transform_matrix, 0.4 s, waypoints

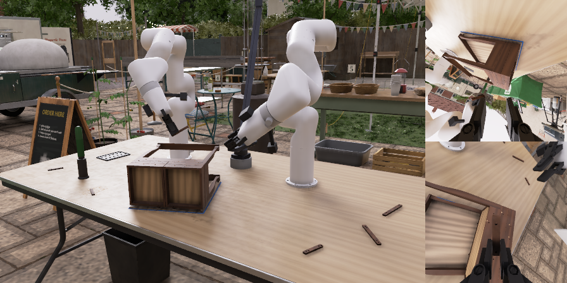R 470 18 269, 0 60 -80, 73 55 41, 11. L 474 284 260, 0 -82 -58, 89 26 -37, 32. Camera 1466 958 544, -77 -59 -23, -60 80 -3
right matrix: -0.686 0.728 0.000 0.470 0.584 0.550 0.597 0.018 0.434 0.409 -0.803 0.269; gripper: 0.011
left matrix: -0.452 0.892 0.004 0.474 0.514 0.264 -0.816 0.284 -0.729 -0.367 -0.577 0.260; gripper: 0.032

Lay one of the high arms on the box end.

right matrix: -0.908 0.418 0.004 0.490 0.413 0.896 0.163 0.053 0.065 0.150 -0.987 0.244; gripper: 0.000
left matrix: -0.636 0.772 0.001 0.493 0.612 0.505 -0.608 0.377 -0.470 -0.386 -0.794 0.215
